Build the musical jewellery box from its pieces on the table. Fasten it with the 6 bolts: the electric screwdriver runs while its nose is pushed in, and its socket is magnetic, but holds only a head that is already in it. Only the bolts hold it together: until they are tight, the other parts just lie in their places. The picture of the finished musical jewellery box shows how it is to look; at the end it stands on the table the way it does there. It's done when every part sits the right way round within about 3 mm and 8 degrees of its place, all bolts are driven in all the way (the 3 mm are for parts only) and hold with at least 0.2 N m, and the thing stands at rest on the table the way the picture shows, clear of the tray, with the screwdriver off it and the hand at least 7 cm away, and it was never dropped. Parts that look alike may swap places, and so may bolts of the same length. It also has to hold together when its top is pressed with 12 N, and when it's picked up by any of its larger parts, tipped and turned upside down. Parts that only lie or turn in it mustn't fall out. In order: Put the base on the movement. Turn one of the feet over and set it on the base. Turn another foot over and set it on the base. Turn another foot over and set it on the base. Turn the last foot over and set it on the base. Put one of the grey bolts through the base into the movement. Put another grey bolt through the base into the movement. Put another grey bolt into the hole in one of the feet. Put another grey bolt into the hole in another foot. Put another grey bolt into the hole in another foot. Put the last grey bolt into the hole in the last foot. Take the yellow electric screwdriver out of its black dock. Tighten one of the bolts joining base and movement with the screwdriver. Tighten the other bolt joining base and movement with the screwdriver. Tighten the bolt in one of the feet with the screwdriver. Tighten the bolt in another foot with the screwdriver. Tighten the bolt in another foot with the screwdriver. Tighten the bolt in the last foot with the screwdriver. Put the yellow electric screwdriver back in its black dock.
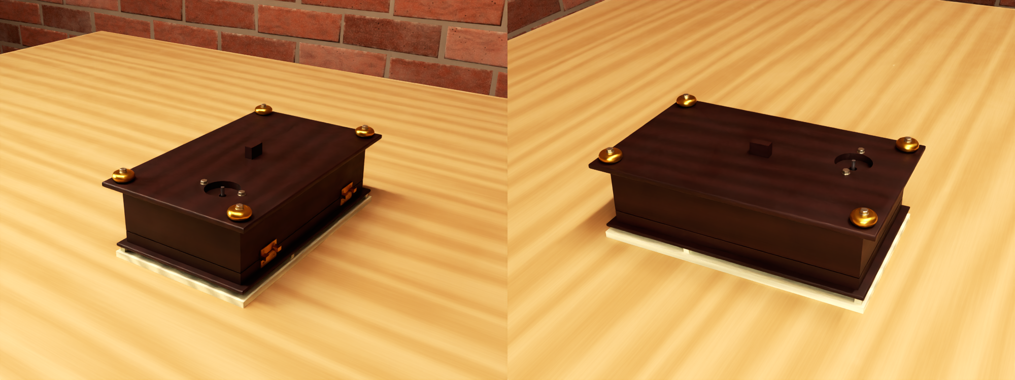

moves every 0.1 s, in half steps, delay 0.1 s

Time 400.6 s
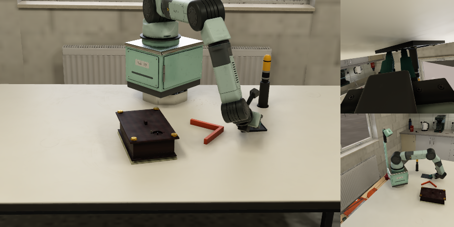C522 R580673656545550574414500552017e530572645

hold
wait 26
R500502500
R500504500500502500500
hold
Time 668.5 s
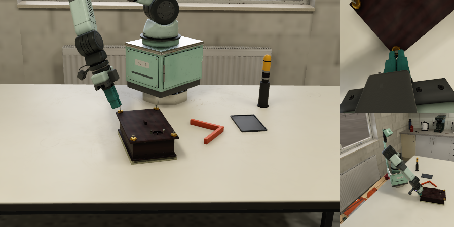C522 R457653640538592489474499404006e421535695

hold
hold
hold
hold
hold
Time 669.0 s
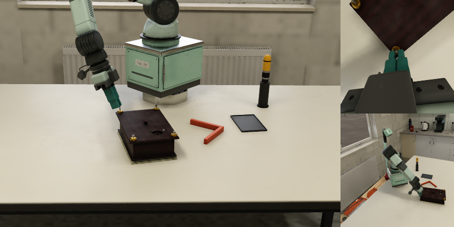C522 R457653640538592489474500404006e421534695

hold
hold
hold
hold
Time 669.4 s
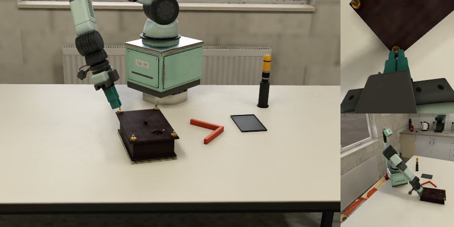C522 R457653640538592489474500404006e421534695

hold
hold
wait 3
R499498502
R499494502
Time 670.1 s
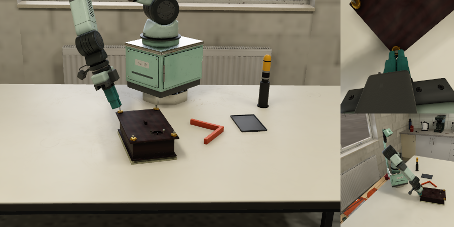C522 R457653640538592489474500404006e421534695

R500488500
R501482498
R502478501
R502476501
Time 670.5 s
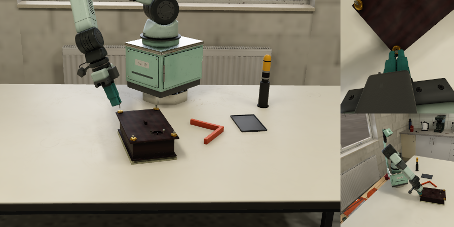C522 R457650640538592489474500404006e422533696

R502480501
R500490500
hold
hold
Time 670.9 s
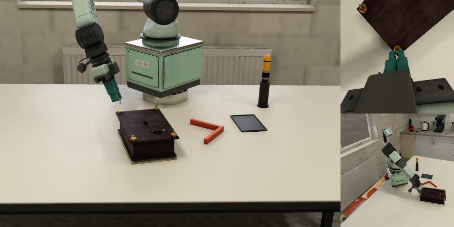C522 R457647641538592489474500404006e423530698

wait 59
R500502500
R500508500
R501510498
R501512498
